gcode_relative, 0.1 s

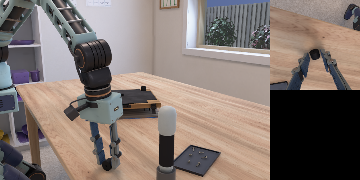R 262 -547 33, 13 7 -99, -49 87 0, 36. Base. Camera 5 -1142 375, 48 84 -24, 87 -50 -1

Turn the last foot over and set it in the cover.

G91 G1 X1.7 Y0.2 Z-0.6 A-1.8 B3.8 C-0.1 S35.7
